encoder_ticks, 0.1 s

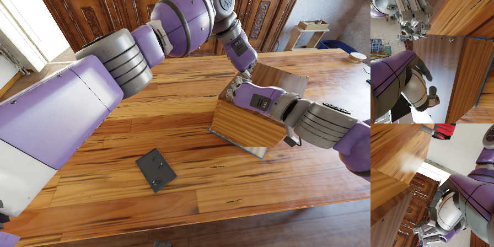R joints 78 63 -69 127 6 -22 -16, 540 -103 266, 97 7 -24, -7 100 1, 0, tips 18 38 106, 20 51 108, 7 43 71, -10 41 63. L joints 108 -1 -67 41 98 -73 -119, 644 -114 252, 57 -32 -76, 72 64 27, 5, tips 17 -32 106, 18 -62 108, 7 -43 72, -10 -40 64. Torso joints 433. Base. Head 8 53. Camera 159 11 547, 60 9 -79, 15 -99 0
2934,2769,1258,3498,2113,1800,1862,0,18,38,106,20,51,108,7,43,71,-10,41,63,3277,2038,1281,2514,3161,1217,689,5,17,-32,106,18,-62,108,7,-43,72,-10,-40,64,433,0,0,2048,2144,2646

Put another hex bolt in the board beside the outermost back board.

2895,2760,1273,3485,2077,1811,1871,0,18,39,105,20,50,107,7,43,71,-10,41,63,3277,2038,1281,2514,3161,1217,689,5,17,-33,106,18,-62,108,6,-43,72,-10,-40,65,433,0,0,2048,2144,2646
